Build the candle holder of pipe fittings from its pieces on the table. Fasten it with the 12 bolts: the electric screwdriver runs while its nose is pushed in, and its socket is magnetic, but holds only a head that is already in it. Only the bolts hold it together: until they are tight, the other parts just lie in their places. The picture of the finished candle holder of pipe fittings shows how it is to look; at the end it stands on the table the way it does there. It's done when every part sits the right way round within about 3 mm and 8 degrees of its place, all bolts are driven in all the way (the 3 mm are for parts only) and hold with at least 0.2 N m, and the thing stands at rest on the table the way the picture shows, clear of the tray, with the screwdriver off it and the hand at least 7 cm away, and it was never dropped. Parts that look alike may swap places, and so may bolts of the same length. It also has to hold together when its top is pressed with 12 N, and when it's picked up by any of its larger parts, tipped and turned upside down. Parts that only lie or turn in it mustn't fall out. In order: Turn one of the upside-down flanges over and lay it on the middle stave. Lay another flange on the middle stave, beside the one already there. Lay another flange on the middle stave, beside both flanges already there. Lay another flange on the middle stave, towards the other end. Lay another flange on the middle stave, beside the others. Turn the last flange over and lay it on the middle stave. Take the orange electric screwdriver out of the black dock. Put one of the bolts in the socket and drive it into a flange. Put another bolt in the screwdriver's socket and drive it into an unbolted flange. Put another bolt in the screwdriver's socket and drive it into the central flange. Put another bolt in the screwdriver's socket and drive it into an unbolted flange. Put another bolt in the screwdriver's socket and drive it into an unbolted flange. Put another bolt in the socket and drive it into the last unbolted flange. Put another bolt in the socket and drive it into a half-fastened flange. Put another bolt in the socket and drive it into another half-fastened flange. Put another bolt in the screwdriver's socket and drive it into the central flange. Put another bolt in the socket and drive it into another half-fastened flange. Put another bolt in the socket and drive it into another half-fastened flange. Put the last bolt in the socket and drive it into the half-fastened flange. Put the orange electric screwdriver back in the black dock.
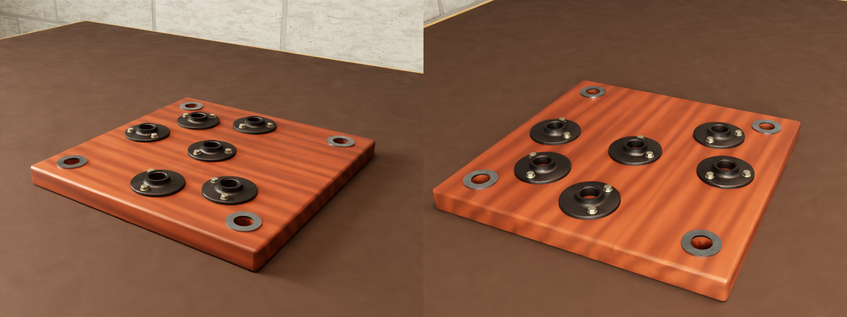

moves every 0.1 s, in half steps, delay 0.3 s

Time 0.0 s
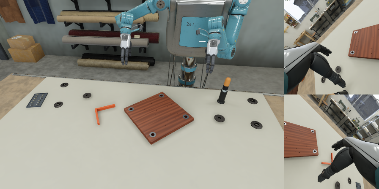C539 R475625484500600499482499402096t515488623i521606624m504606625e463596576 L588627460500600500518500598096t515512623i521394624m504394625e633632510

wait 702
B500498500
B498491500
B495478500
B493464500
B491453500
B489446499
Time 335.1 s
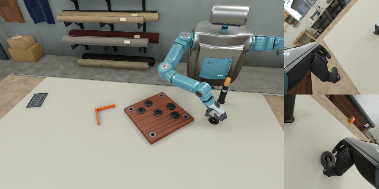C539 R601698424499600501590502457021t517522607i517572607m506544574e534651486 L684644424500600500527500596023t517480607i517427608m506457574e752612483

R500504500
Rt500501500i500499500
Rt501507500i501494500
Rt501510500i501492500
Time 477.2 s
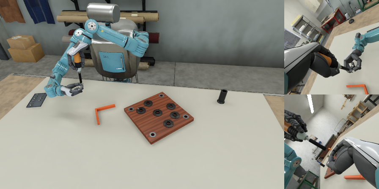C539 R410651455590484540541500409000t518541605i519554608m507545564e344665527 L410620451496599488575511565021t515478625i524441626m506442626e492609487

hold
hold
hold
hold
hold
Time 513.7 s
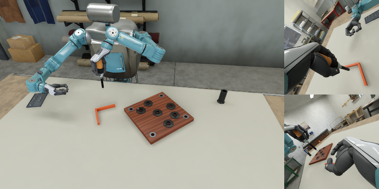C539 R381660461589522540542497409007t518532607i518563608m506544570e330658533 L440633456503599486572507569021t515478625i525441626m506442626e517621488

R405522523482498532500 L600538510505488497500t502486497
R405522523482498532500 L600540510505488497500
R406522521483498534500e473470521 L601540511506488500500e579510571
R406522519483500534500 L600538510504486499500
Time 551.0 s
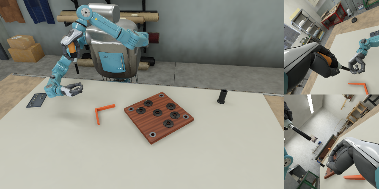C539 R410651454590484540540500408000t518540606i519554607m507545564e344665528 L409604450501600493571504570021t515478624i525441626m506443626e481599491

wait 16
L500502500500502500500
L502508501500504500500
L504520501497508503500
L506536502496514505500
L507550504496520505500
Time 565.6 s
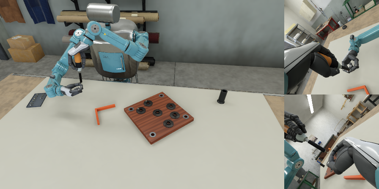C539 R410651454590484540540500408000t518541605i519553607m507545564e344665527 L411619452493599489585512552021t515478625i525441626m506443626e492615486

hold
hold
hold
hold
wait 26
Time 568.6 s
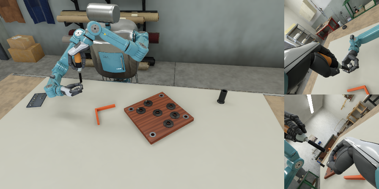C539 R410651454590484540540500408000t518541605i519553607m507545564e344665527 L411619452493599489585512552021t515478625i525441626m506443626e492615486

hold
hold
hold
hold
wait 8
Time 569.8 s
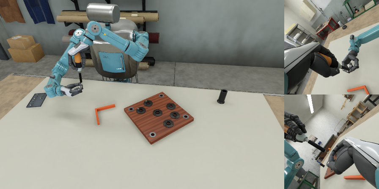C539 R410651454590484540540500408000t518541605i519553607m507545564e344665527 L411619452493599489585512552021t515478625i525441626m506443626e492615486

hold
hold
hold
hold
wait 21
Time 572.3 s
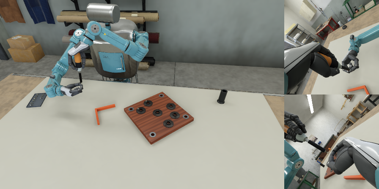C539 R410651454590484540540500408000t518541605i519553607m507545564e344665527 L411619452493599489585512552021t515478625i525441626m506443626e492615486

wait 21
R497502501499500502500 L504500499
R491504503501502504500 L511502499
R474508509500504513500 L526508496501496498500
R451514516499508525500 L547516491501492498500
R428518524498512535500t500501500i500499500m500499501 L569524488501490498500
R411522529499514544500t500496501i500504501m500498504 L586530485503488499500
R404524531500516548500t500491501i499509501m500497506e413448559 L596536482503488497500
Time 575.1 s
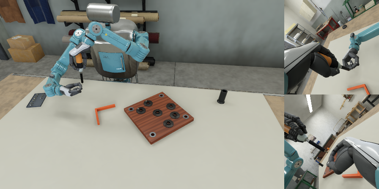C539 R407652455592488539539502408000t518541605i519553607m507545564e341665529 L414620451493599489584512553021t515478625i525441626m506443626e494616485

R401522534499516550500t500490502i499510501m500500507 L601538479503488497500
R399520534497516549500t500492501m500501506 L603538480501486496500
R402520532497516549500 L602536482501486496500
R404522531499516550500 L602536483503486497500e575520528
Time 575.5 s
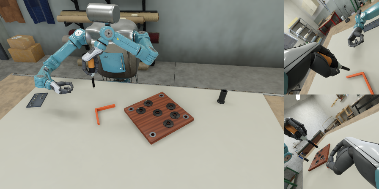C539 R390658461594517529527512404000t518538606i519556608m507543568e323657540 L431627448495599489579510560021t515478625i525441626m506443626e508623486

R404522531499516550500 L600536483503486497500
R404522533498516552500 L600536481504486495500
R404520533498516552500 L600534481503486497500
R404522533499518550500 L600534481503486497500
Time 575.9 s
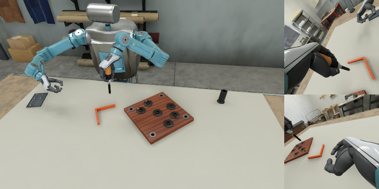C539 R369664468585551517509518402009t518530607i518563608m507544574e311646554 L453635443498599490573508568021t515478625i525441626m506443626e525629490

R406522532499518550500e484464552 L600536481501486496500t501486497
R406526532499516550500 L598536482501486496500
R408532532499516550500 L600534483503486497500
R415542530499516550500 L598534480503488497500
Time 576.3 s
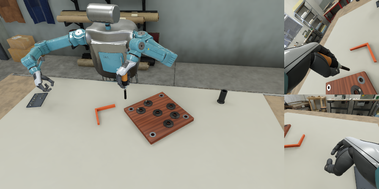C539 R347670475561579507489517402009t518530607i518563608m507544574e305638566 L475643439501600492566505575021t515478625i525441626m506443626e539633498

R421550526499516550500 L598536480503488497500
R435552522499514544500 L589536484501488496500
R448548517499512535500 L576538486501488496500
R467538513499508525500 L554538489501492498500
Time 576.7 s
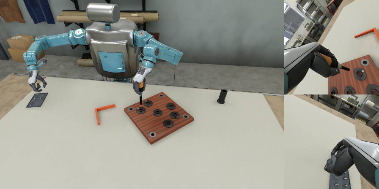C539 R326678481529596500472509404009t518530607i518563608m507544574e303633576 L496651435504600494558502581021t515478625i525441626m506443626e549635506

R484522505500504515500 L531534493501496498500
R491508501500502506500 L513524498
L504512499500498500500
L500504500
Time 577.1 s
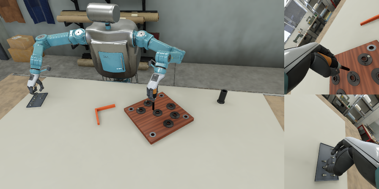C539 R314688485503600499462500407009t518530607i518563608m507544574e303633579 L513660431506600496552501586021t515478625i525441626m506443626e554637512

Lt502486497
hold
hold
hold
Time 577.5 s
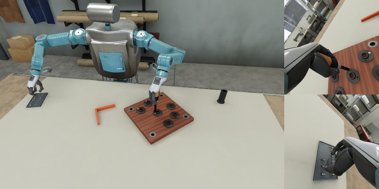C539 R313689485500600499461499408009t518530607i518563608m507544574e303633579 L514664431507600496551500586021t515478625i525441626m506443626e555638513

hold
hold
hold
hold
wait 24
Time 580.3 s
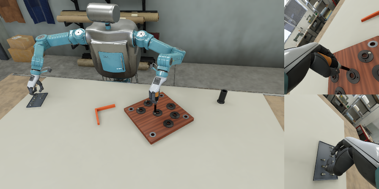C539 R313689485500600499461499408009t518530607i518563608m507544574e303633579 L514664431507600496551500586021t515478625i525441626m506443626e555638513

L500500500
L499502502
L499504502
L500506500
L500508500
L500508500
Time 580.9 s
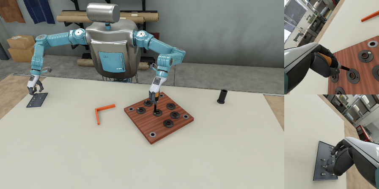C539 R313689485500600499461499408009t518530607i518563608m507544574e303633579 L514664431507600496551500586021t515478625i525441626m506443626e555638513

L500508500e503496503
L500508500
L499506502
L499506502
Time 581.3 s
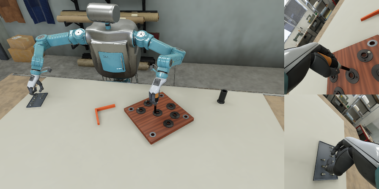C539 R313689485500600499461499408009t518530607i518563608m507544574e303633579 L514666431507600496551500586021t515478625i525441626m506443626e555639514

L500508500
hold
L500498500
hold
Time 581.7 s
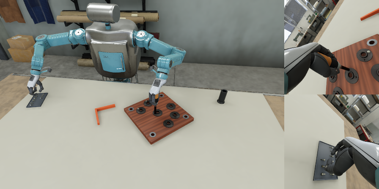C539 R313689486500600499461499408009t518530607i518563608m507544574e303633579 L514667431507600495551501586021t515478625i525441626m506443626e556638514

hold
hold
hold
hold
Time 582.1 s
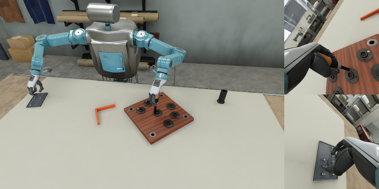C539 R313689485500600499461499408009t518530607i518563608m507544574e303633579 L514667431507600496551500586021t515478625i525441626m506443626e555638514

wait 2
Lt502484496i497510496m500505498
L500504500t503476493i497514495m500508496
L500508500t504470491i496517494m500511495
L500510500
L500512500i496517493
L500512500t504470490
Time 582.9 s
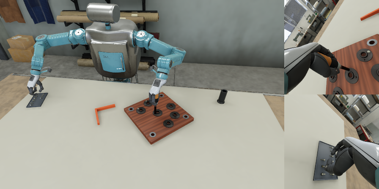C539 R313689485500600499461499408009t518530607i518563608m507544574e303633579 L514667431507600496551501586021t515478625i524441626m506443626e556638514

L500512500
hold
L499512502
L499512502
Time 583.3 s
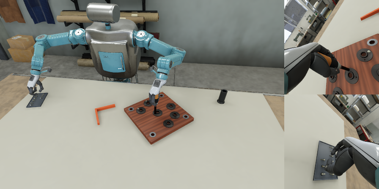C539 R313689486500600499461499408009t518530607i518563608m507544574e303633579 L514668431507600495551501586020t515478625i524441626m507444625e556638515

hold
L500512500
L500514500
hold
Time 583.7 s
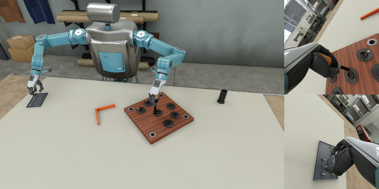C539 R313689486500600499461499408009t518530607i518563608m507544574e303633579 L514668431507600495550501586020t515477624i524441626m507444625e556639515

hold
hold
L499514502
Li497516494
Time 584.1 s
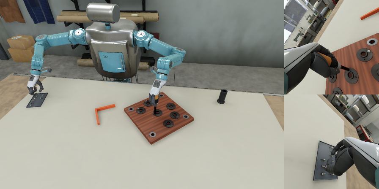C539 R313689486500600499461499408009t518530607i518563608m507544574e303633579 L514668431507600495550501586020t515477624i524441626m507444625e556639515

hold
hold
L500514500
hold
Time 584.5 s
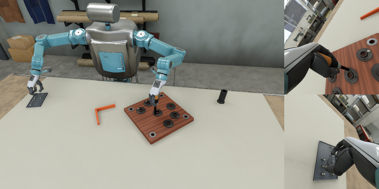C539 R313689486500600499461499408009t518530607i518563608m507544574e303633579 L514669431507600495550501586020t515477624i524441626m507444625e556639515

hold
hold
hold
L499514502m498510495
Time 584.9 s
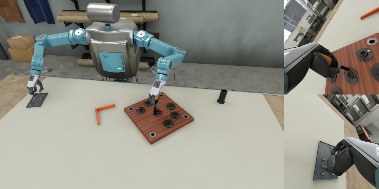C539 R313689486500600499461499408009t518530607i518563608m507544574e303633579 L514669431507600495550501586020t515477624i524441626m507444625e556639515

hold
hold
hold
hold
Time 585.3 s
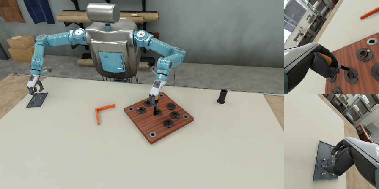C539 R313689486500600499461499408009t518530607i518563608m507544574e303633579 L514669431507600495550501586020t515477624i524441626m507444625e556639515

L500512500
Lt503471491
L500514500
hold
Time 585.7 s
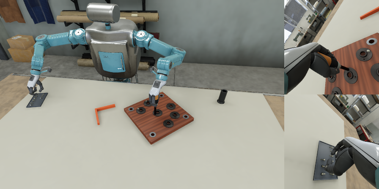C539 R313689486500600499461499408009t518530607i518563608m507544574e303633579 L514669431507600495550501586020t515477624i524441626m505444625e556639515

Lt499470490i497517493m500508496
Lt495470491m500505498
Lt495471491m500506497
hold
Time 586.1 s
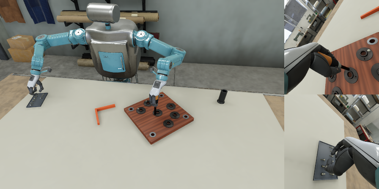C539 R313689486500600499461499408009t518530607i518563608m507544574e303633579 L515670431507600495550501587019t522477624i523440626m505447624e556639515

Lm500508496
Le471570491
hold
Li498516494
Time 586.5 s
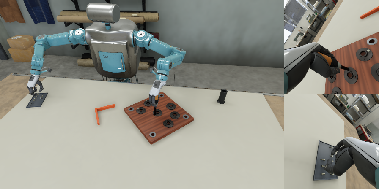C539 R313689486500600499461499408009t518530607i518563608m507544574e303633579 L514670431507600495550501586020t516477624i523440626m505445625e556639515

hold
hold
hold
hold
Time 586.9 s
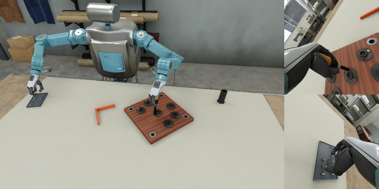C539 R313689486500600499461499408009t518530607i518563608m507544574e303633579 L514670431506600495551501586020t515477624i524441626m505444625e552647513

hold
hold
hold
hold
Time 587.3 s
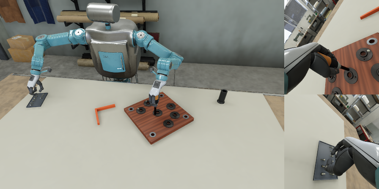C539 R313689486500600499461499408009t518530607i518563608m507544574e303633579 L514670431507600495550501586019t514477624i525441626m505444625e552647513

hold
hold
Lt502471491
hold
hold
hold
hold
hold
hold
hold
hold
Lt503471491
hold
hold
Li496517493
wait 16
Lt504471490
hold
hold
hold
hold
hold
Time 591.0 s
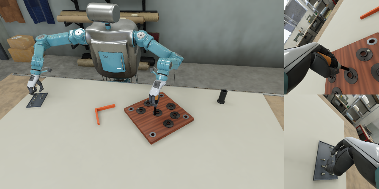C539 R313689486500600499461499408009t518530607i518563608m507544574e303633579 L514670431507600495551501586019t514477624i525441626m505444625e552647513

hold
hold
hold
hold
hold
Lt504471491
hold
hold
Li496518493
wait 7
Lt503474493i496516494m501506498
R501506498 Lt503478494i496514494m501504498
R503514499500502500500 Lt503480495i497513495m501503499
R504526499500504500500 Lt503481496
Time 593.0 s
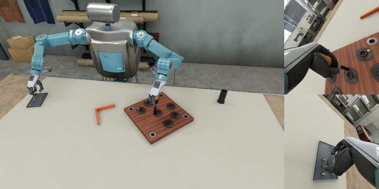C539 R313689486500600499461499408009t518530607i518563608m507544574e303633579 L514670431507600495551501586019t515477624i525441626m506444625e552647513

R507532498500504500500 Lt502483496i498512496m500503499
R507534498500504500500 L500510500i497511496
R506534500500504500500 L500508500t502484497
R504528499 L499506502i497510496
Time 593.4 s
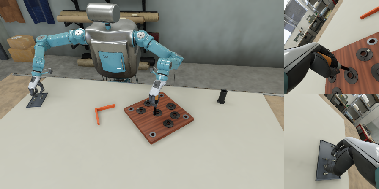C539 R314693486500600499460499408009t518530607i518563608m507544574e303634579 L514670431507600495551501586021t515478624i525441626m507443626e552647513

R503520499 L499504502m500502499
R500516500 L499502502t502485497
R500512500 L500502500i498510497
R500508500
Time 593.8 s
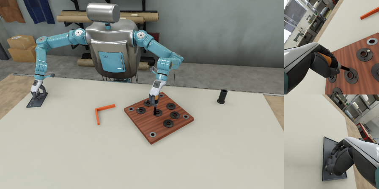C539 R315700485501600499458499409009t518530607i518563608m507544574e304636577 L514669431507600495551501586021t515478625i524441626m507443626e552647513

R500506500 L499504502
Ri499501500
L500504500
Rt500502500i500499500
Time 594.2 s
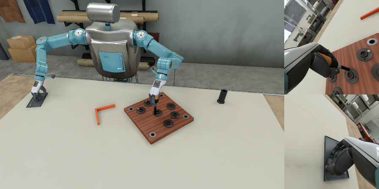C539 R315701485500600498458499409009t518530607i518563608m507544574e304637577 L514668431507600495551501586021t515478625i524440626m507443626e552647513

Rt500501500
Rt500503499i500497499m500500499
Rt500505498i501496498m500500497
Rt500506498i501495498
Rm500500497
Rm500500497
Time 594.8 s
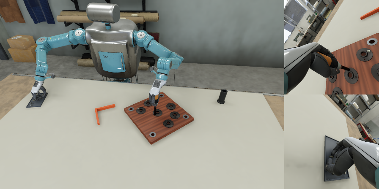C539 R315701485501600499458499409006t518532606i518561607m507544573e304637577 L514668431507600495551501586021t515478625i524440626m507443626e552647513

Rt500502500i500498500m500500497
Rt500502500i500498500m500500497
Ri500498500m500500497
R500496500t500503499i500498500m500500497
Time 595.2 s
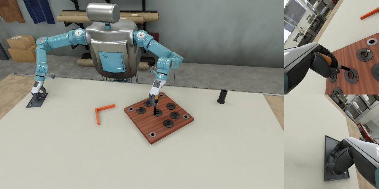C539 R315702485501600499458499409000t518537604i519557605m507544569e304637577 L514668431507600495551501586021t515478625i524440626m507443626e552647513

R500502500i500498500m500500497
Ri500498500m500500497
Rt500502500i500497500m500501498
hold
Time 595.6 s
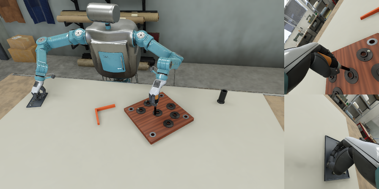C539 R315701485501600499458499409000t518539604i519555605m507544565e304637577 L514668431507600495551501586021t515478625i524440626m507443626e552647513

R500502500t500503500
Ri501497499 Lm499503499
hold
R500502500
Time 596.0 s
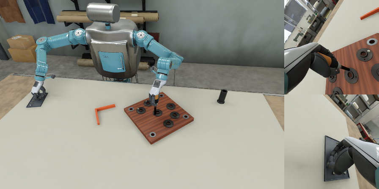C539 R315702485500600498458499409000t518540604i519554606m507545563e304637577 L514668431507600495551501586021t515478625i524440626m507443626e552647513

R500498500i500497499
R500490500
R500480500t500502500
R502476501
